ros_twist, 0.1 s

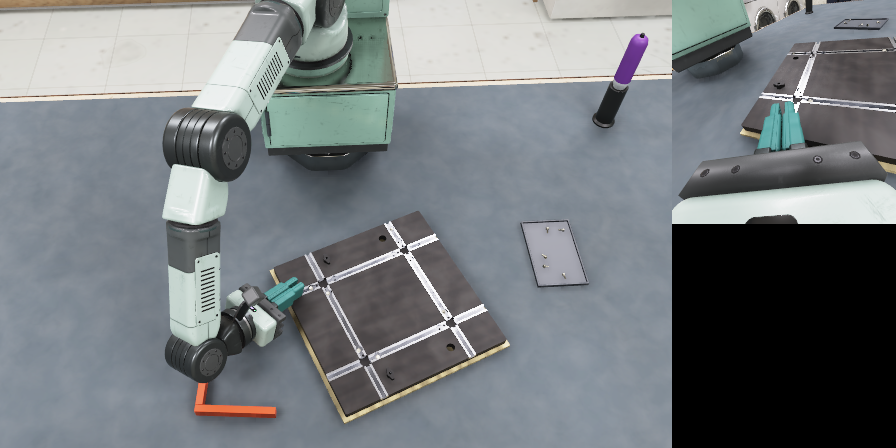R 402 -75 45, -67 68 -31, 71 70 0, 6. Camera 1001 -31 1071, -58 3 -81, 5 100 0

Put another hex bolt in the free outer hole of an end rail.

twist: {linear: {x: 0.000, y: 0.000, z: -0.007}, angular: {x: 0.00, y: 0.00, z: 0.00}}
gripper: {position: 0.006}
